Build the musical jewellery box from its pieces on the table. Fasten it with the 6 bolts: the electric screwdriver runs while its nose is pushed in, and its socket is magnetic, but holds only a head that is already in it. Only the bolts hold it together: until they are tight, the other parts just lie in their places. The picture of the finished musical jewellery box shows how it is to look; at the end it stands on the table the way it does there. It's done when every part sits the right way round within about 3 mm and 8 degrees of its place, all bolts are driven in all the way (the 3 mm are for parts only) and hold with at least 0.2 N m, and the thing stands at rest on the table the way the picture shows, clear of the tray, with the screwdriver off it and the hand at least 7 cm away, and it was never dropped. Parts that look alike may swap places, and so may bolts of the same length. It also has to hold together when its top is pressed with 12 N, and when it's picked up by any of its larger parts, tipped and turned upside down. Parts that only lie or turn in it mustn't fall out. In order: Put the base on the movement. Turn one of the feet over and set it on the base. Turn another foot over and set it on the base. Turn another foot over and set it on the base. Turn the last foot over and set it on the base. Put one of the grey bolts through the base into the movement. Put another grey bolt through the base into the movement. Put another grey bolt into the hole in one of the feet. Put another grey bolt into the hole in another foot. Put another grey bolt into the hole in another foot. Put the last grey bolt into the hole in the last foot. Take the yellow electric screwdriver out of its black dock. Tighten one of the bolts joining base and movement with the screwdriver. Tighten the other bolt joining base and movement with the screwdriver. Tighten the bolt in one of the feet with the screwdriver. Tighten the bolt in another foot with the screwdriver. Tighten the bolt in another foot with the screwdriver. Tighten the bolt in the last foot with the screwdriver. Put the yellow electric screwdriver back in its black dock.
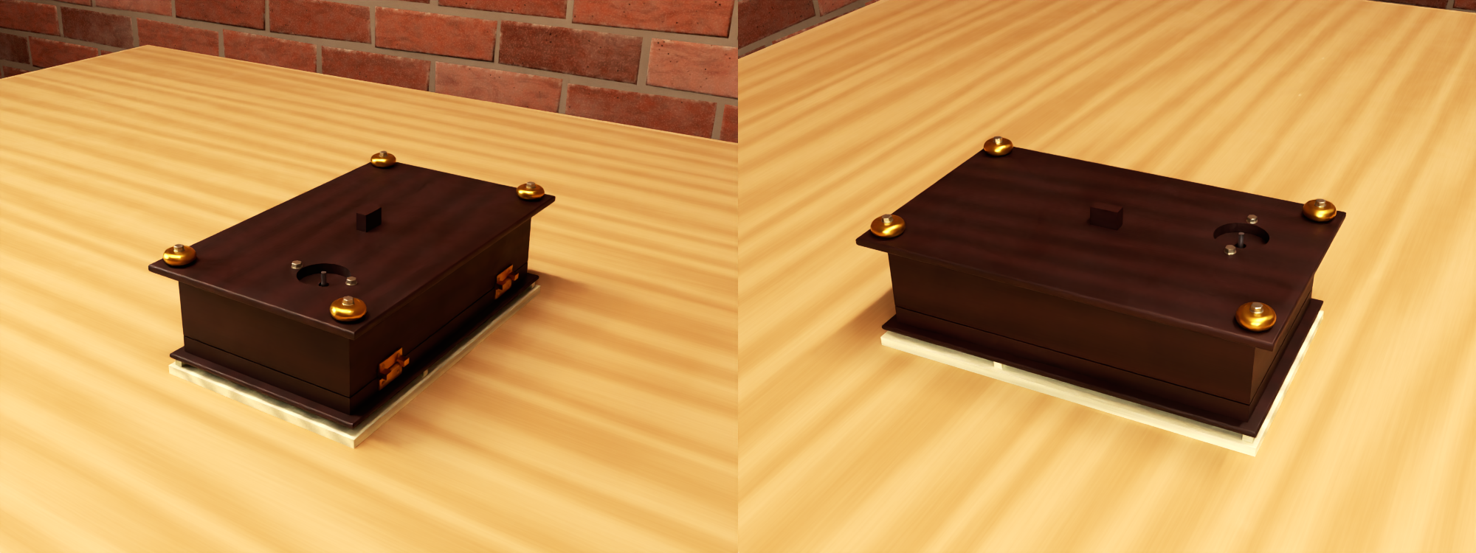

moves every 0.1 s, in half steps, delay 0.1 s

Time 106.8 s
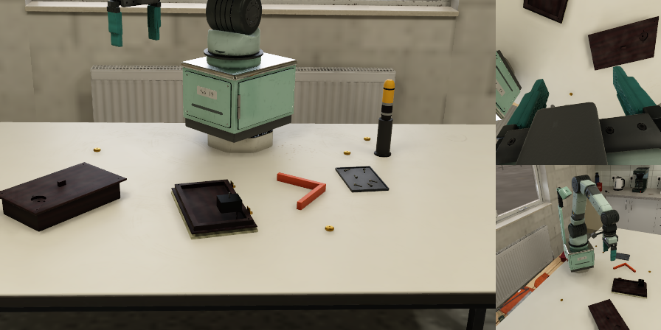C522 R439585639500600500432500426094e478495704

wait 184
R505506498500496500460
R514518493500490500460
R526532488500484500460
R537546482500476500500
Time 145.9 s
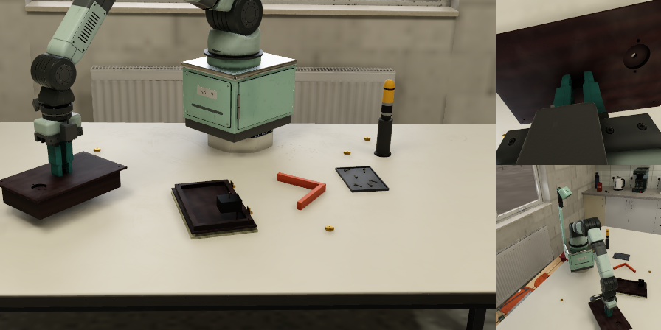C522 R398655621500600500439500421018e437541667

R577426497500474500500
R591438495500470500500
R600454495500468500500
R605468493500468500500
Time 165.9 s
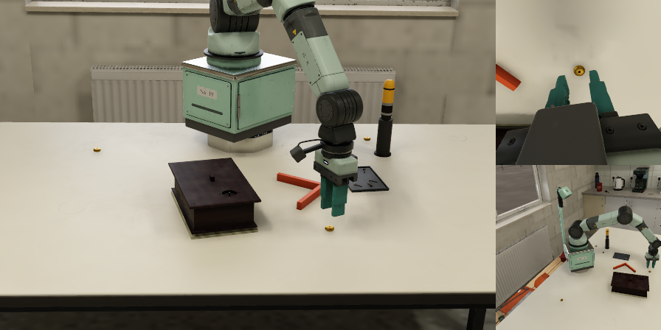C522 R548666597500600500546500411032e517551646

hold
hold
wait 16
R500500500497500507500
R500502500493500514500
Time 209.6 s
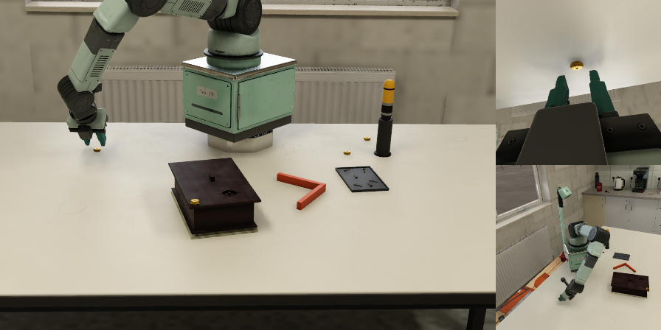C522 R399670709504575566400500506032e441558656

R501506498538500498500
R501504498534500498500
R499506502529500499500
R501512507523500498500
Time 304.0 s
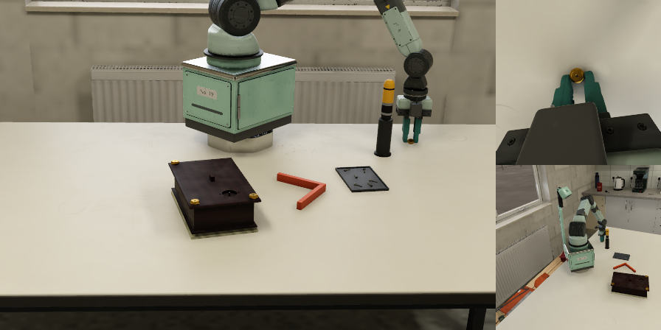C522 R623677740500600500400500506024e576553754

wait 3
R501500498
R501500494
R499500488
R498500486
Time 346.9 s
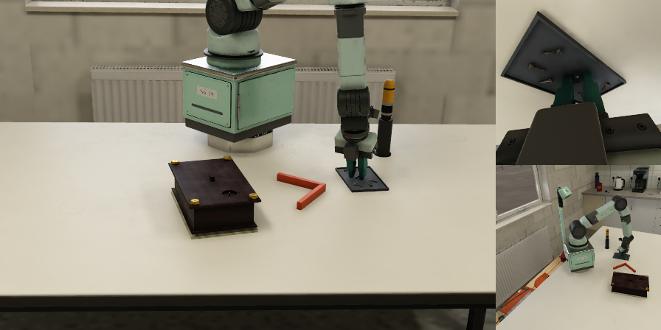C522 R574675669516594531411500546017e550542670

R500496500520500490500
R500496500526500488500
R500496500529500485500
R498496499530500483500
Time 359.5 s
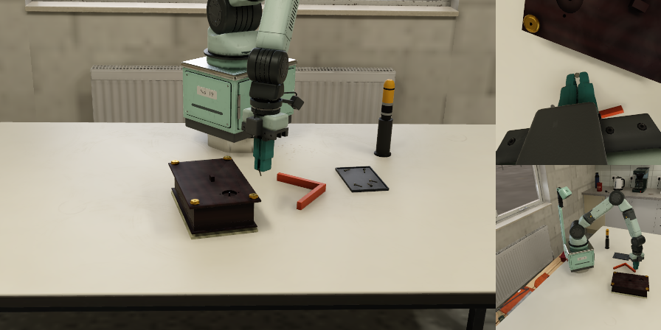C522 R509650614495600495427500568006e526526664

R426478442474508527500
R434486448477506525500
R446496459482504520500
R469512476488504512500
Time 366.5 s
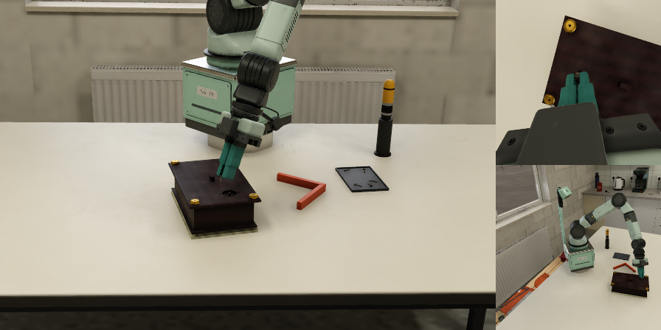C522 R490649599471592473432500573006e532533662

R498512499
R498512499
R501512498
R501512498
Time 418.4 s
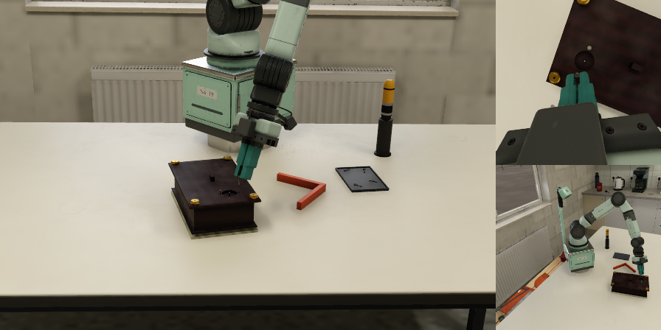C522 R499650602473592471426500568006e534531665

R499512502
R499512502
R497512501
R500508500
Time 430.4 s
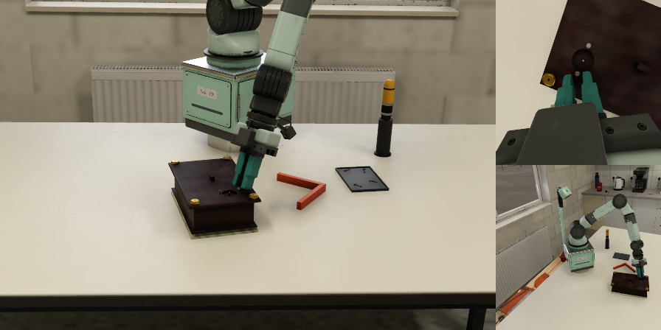C522 R499655602473592471427500568014e534534662

R542484533504518495500
R564502551508528493500
R579510562509534491500
R584510565507536490500
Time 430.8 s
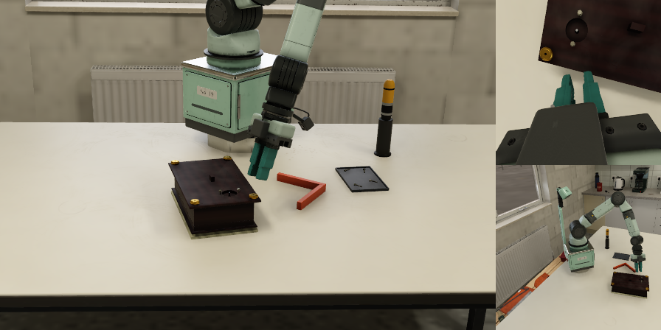C522 R507653609473593477435501576017e542533669

R590512567507536490500
R587512568505536489500
R584514566506536487500
R587514568506538487500
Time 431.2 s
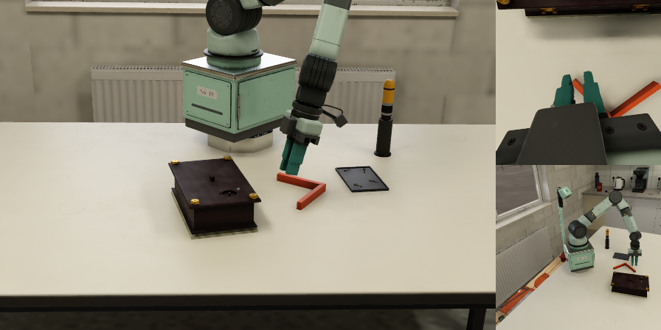C522 R525655623476596488458501591017e555535680

R590512567504538487500
R588510566503536488500e535506552
R588508566503536488500
R589508565502536487500
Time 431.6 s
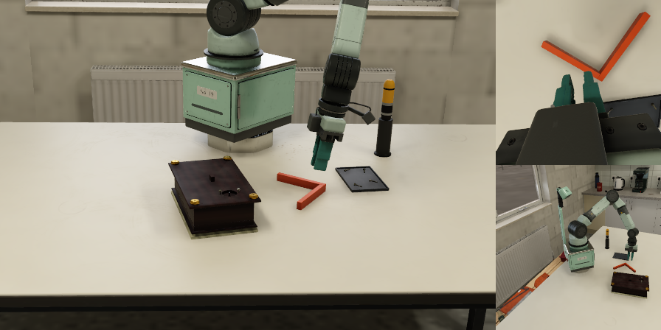C522 R546658639483599497487500599017e562537690

R587510564501536485500
R587512564500536487500
R590510567500536487500
R587512564497534488500
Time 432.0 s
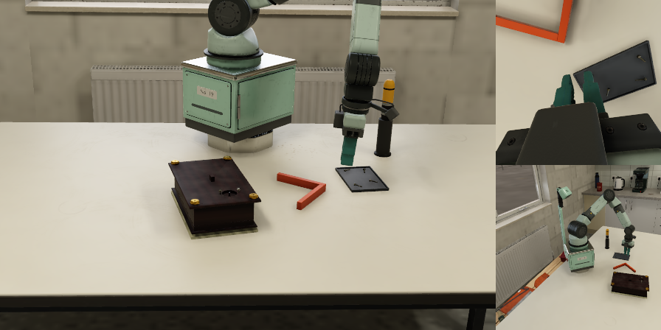C522 R565660653493600501514500599017e567537701

R573522552496528489500
R554534539497522492500
R530538521500512496500
R509534504e511524492
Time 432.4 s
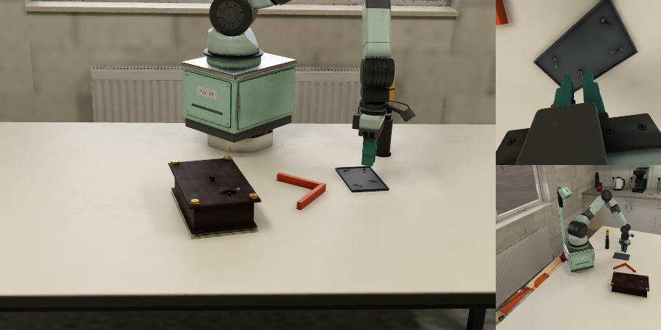C522 R579665663500600499533501594017e571539710

R501520498501500498500
hold
hold
hold
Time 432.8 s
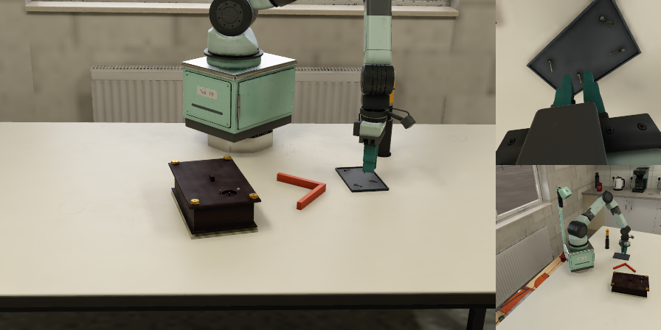C522 R579669663500600500533500594017e573543708

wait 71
R500502500
R500512500
R503526499
R504532497
R502528496
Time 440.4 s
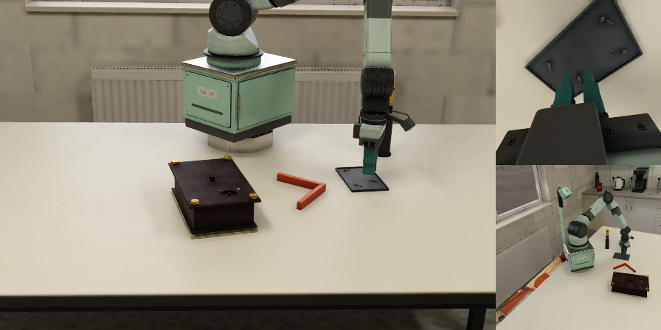C522 R580671663500600500533500594017e573544707

R500520500
R499516502
R500510500
hold
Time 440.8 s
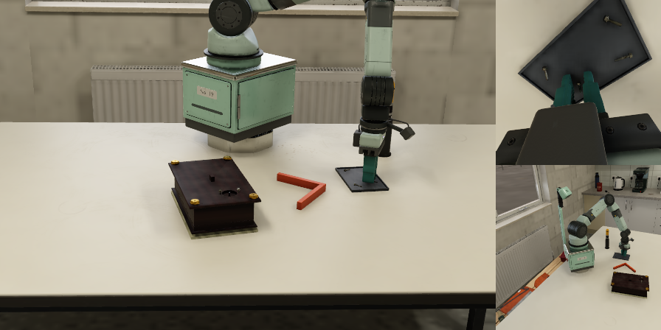C522 R580676663500600500533500594017e574548705

hold
R500500500500500500483
hold
hold
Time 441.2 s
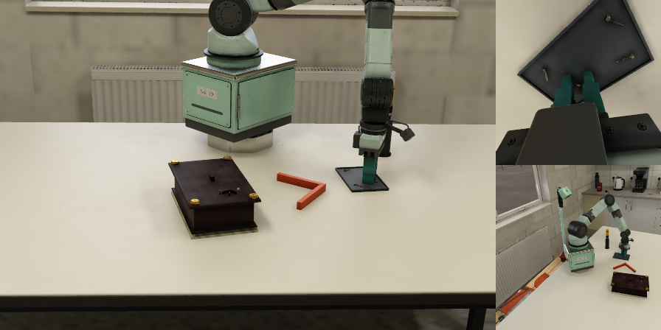C522 R580677662500600500533500594011e574548705

hold
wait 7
R500498500
R500490500500498500500
R500482500500494500500
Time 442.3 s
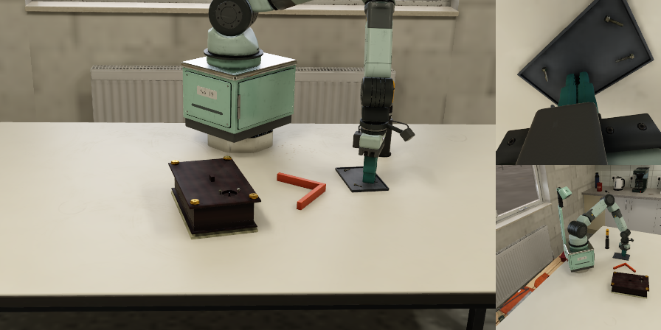C522 R580676662500600500533500594006e574548705

R501484498500484500500
R499494497500474500500
R498500499500468500500
R500500500500466500500e497498496
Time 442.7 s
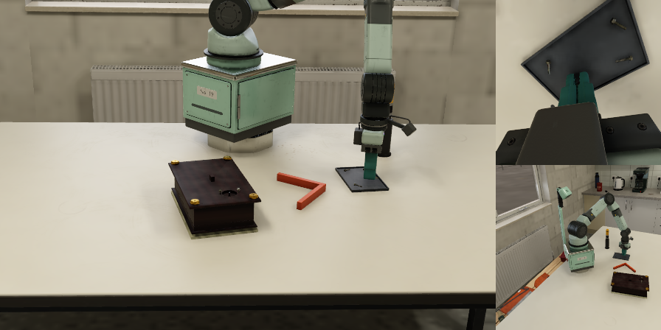C522 R580674662500600500520500598006e573546705

R500500500500464500500
R501500498500462500500
R499500497500464500500
R499500497500464500500
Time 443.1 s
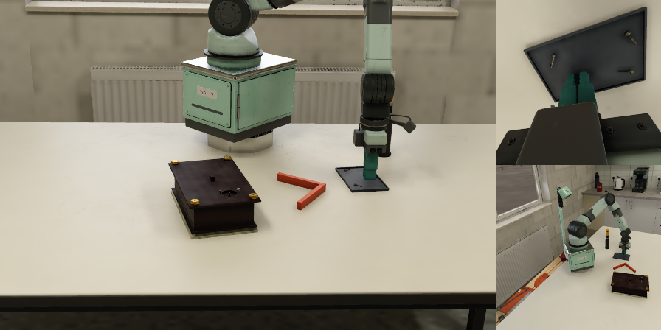C522 R580674662500600500493500600006e572545703

R500500500500464500500
R500498500500462500500
R500500500500462500500
R501500498500464500500
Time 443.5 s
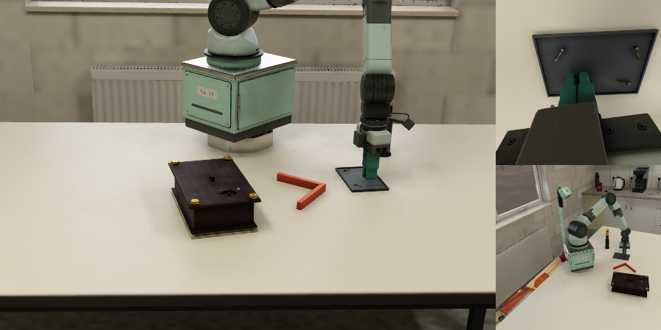C522 R580674662500600500470500595006e571544701

R501500498500464500500
R500500500500464500500
R501500498500466500500
R501500498500472500500
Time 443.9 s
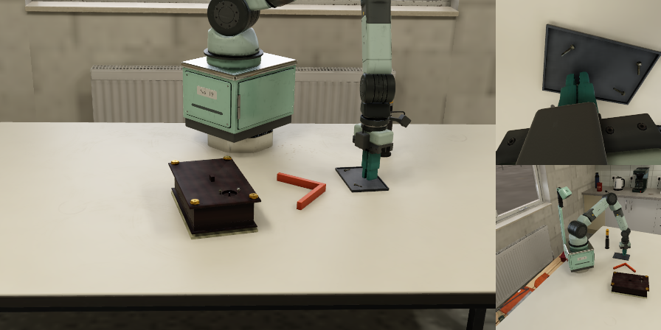C522 R580674661500600500443500582006e569543698

R503504499500480500500
R500510500500486500500
R500514500
R500512500
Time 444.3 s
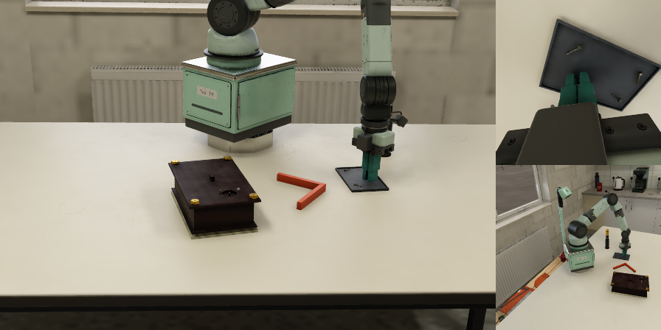C522 R580675661500600500433500574006e569543696

R502508501
R500502500500500500514
R500500500500500500511
R500500500
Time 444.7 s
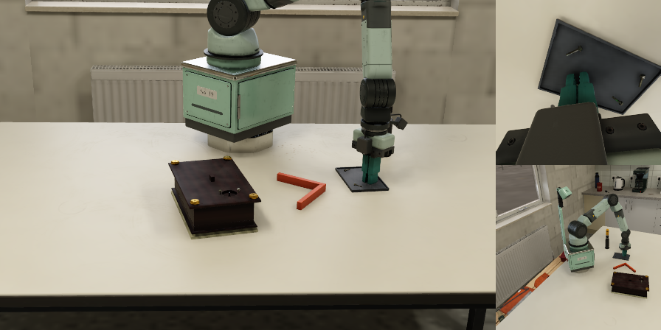C522 R580677661500600500432500573007e569544695

hold
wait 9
R502500501501500498500
R505498504505500494500
R509496509512500488500
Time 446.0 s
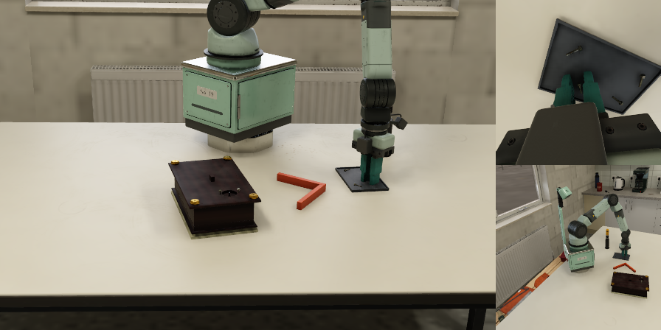C522 R580677661501600500432501573017e569544695

R511492510518500482500
R513492510522500477500
R507494508524500474500
R503494504526500473500
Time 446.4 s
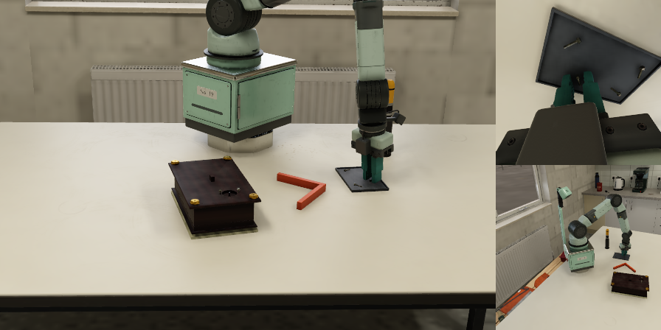C522 R582675664512599511432500573017e560541683

R498494499527500471500e431514416
R499496497527500471500
R499496497527500471500
R498496499527500471500
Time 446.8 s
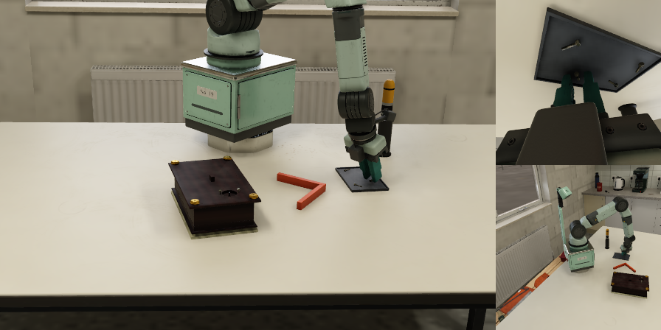C522 R583674664532590529432500573017e546544665

R496498498527500471500
R499498497526500473500
R497498496526500473500
R498496499525500472500
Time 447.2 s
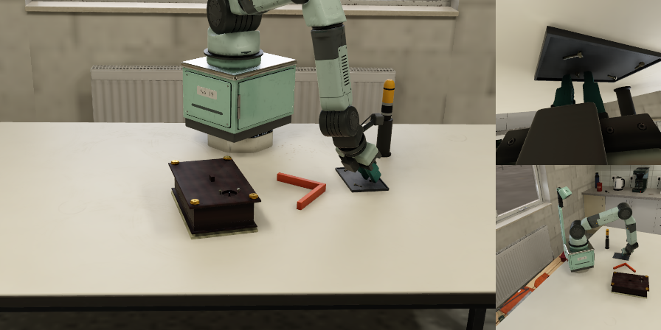C522 R582674663549575545432500573017e535552653

R498498499524500474500
R498498499522500477500
R500498500515500483500
R498498499510500489500
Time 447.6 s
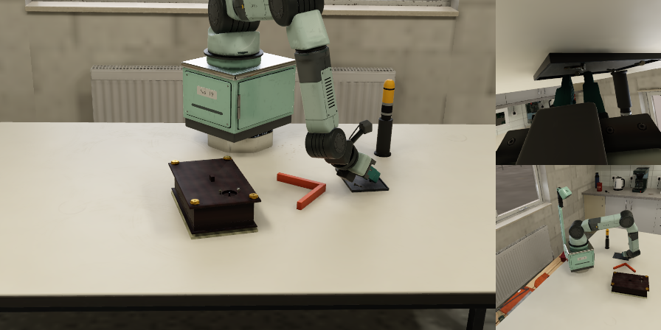C522 R582673663560558556432500573017e527563646

hold
R500500500
hold
hold
hold
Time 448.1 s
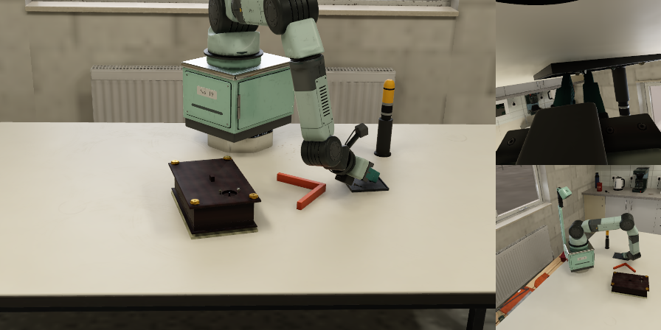C522 R582673663564550559432500573017e525566644

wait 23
R502502501
hold
R501504503
R499504502500498500500
R500504500
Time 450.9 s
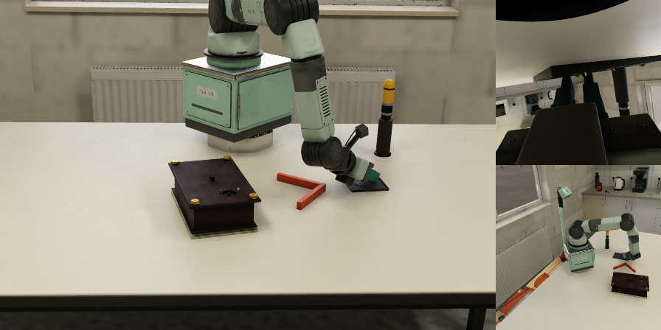C522 R582674663563550559432500573017e525566644

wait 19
R500500500
hold
R502500501
hold
hold
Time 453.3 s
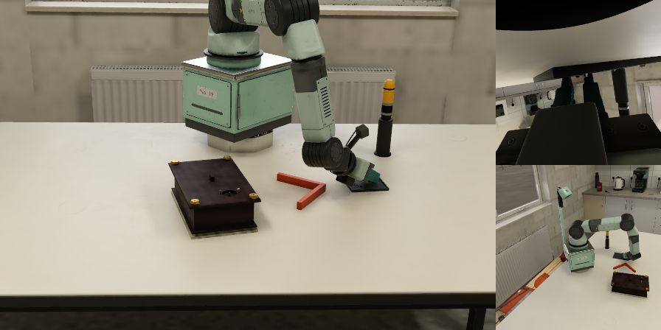C522 R582674663563550559431500573017e525567644

R500500500500500500483
hold
hold
hold
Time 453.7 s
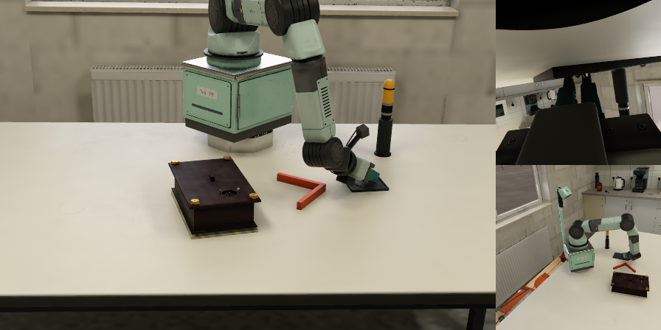C522 R582674663563550559431500573007e525567644

hold
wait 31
R500492500
R500474500
R490460493496500503500
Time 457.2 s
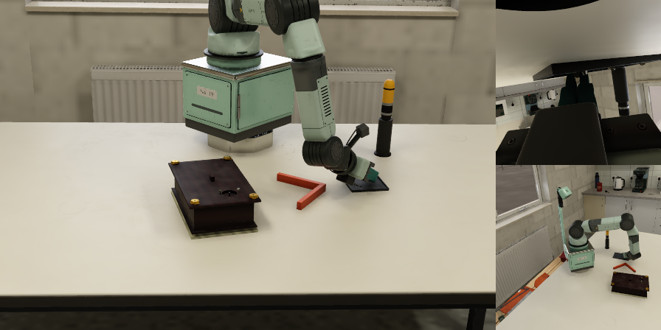C522 R582673663563550559431500573006e525566644

R470462475490498513500
R451470459482498520500
R442476450477496525500
R435476442475496526500
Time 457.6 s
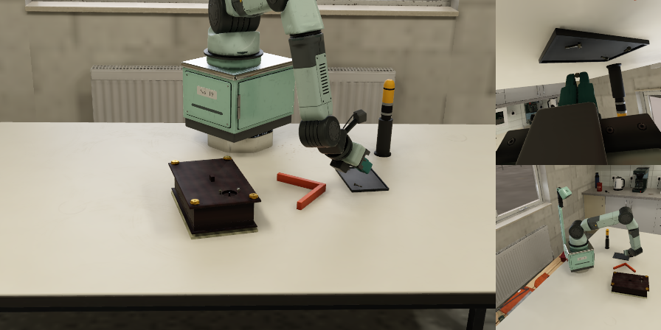C522 R577666659558559556431500572006e524554647

R432478439474496527500
R434480440474498527500
R436478439474496527500
R438478439474496527500
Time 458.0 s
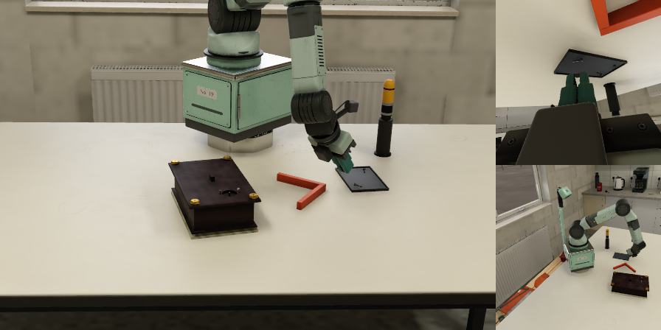C522 R561660644542581542429501571006e525541653

R435478440472496526500
R432478439472496526500
R434478440472496526500
R434480440472498526500
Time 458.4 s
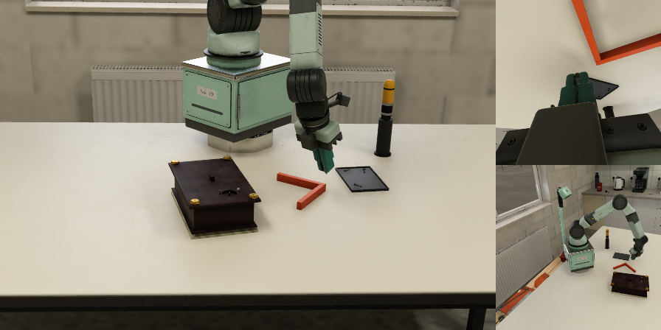C522 R547655632525593526427501568006e527532660

R429478440472498526500
R429478440472496526500
R431476440472496526500
R433476441472496526500
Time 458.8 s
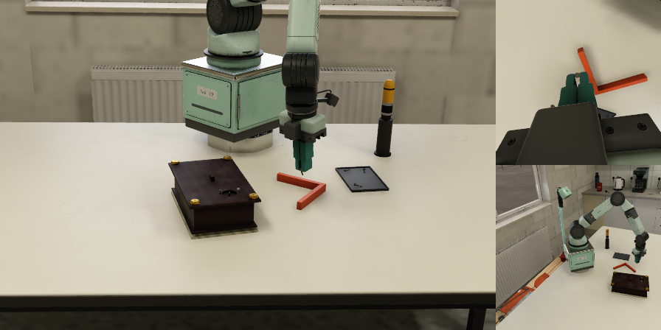C522 R532651619506600506425501567006e530528665

R434478440472496526500
R434478440471498524500
R433476437471498524500
R434476440473496525500
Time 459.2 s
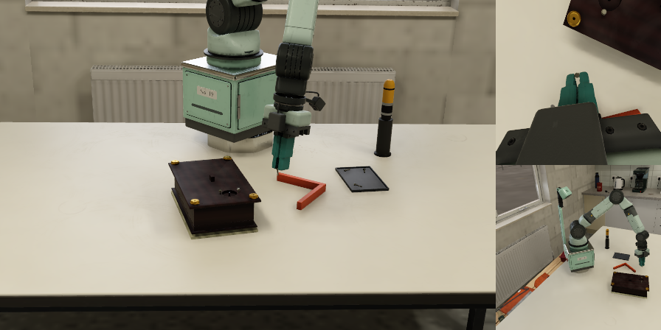C522 R518646606489598485424501565006e534527668

R442484446475496524500
R459498461481498517500
R477518478489500508500
R493524492
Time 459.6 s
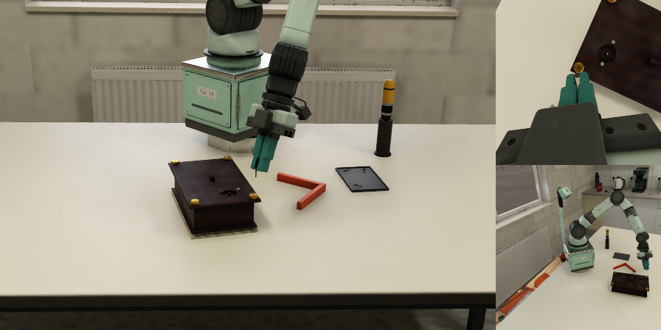C522 R507644596475592470423500564006e538530668

R498516499
R500504500
hold
hold
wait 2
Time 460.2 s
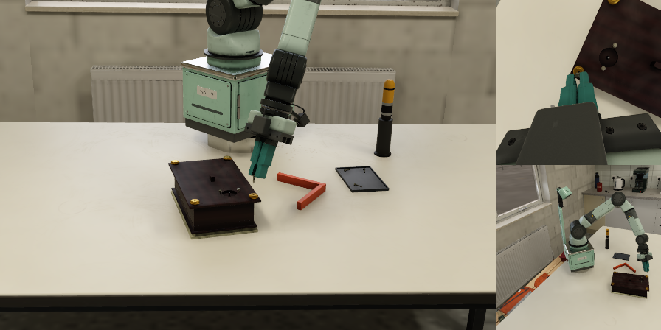C522 R507646595475592469423500564006e538532666

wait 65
R500504500
R500508500
R501512498
R501512498
R500512500
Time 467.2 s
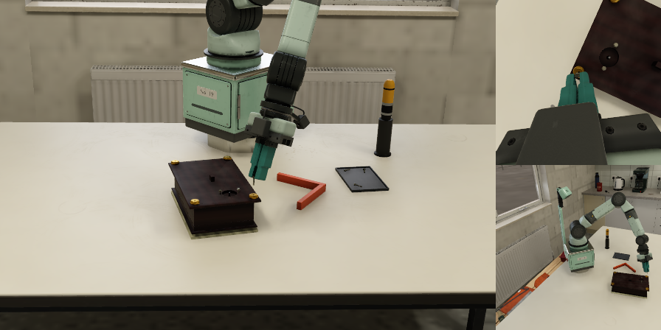C522 R507647595475592469423500564006e538533666

R502512501
R502512501
R500510500
R498510499
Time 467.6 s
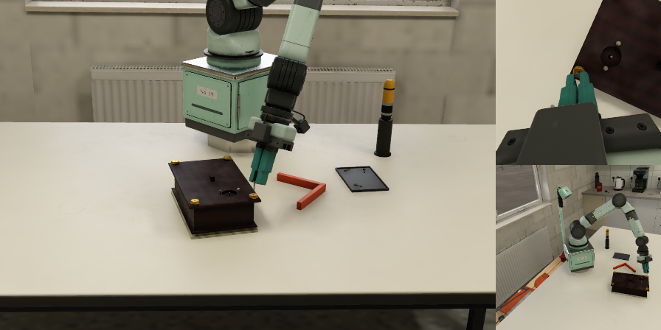C522 R507650595475592469423500564006e538535665

R500510500
R500508500
R500506500
hold
